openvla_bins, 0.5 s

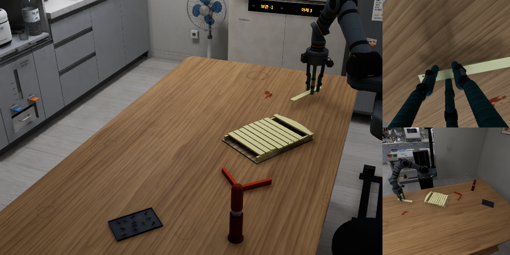R 578 -181 2130, 2 87 49, -33 47 -82, 35. Base. Camera 945, -2 -87 -49

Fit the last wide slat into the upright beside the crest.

115 123 91 130 160 144 61 128 128 128
